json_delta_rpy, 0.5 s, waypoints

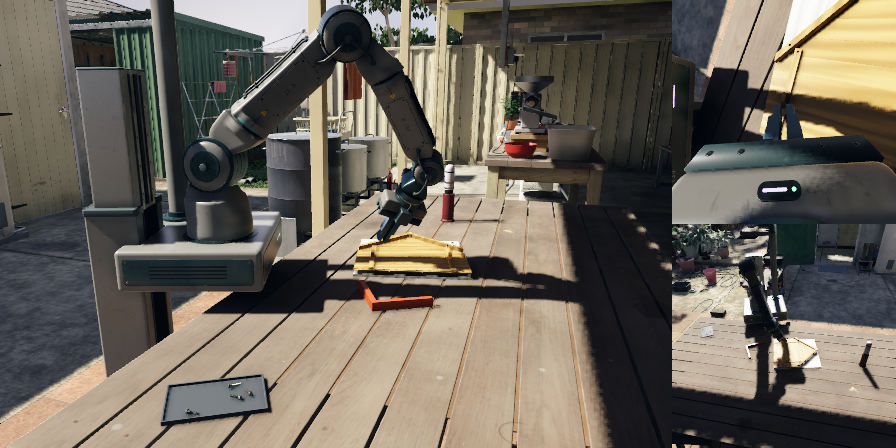R 436 147 86, -42 36 -84, 91 24 -35, 6. Base. Camera 339 -1122 451, -2 97 -25, 100 2 -1

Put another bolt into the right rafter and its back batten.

{"arm": {"position": {"x": -10.6, "y": 91.9, "z": -10.3}, "rotation": {"roll": 8.3, "pitch": -17.4, "yaw": 20.7}, "grip": 0.00}, "base": {"forward": 0.1, "left": 0.0, "turn_left": 0.0}}
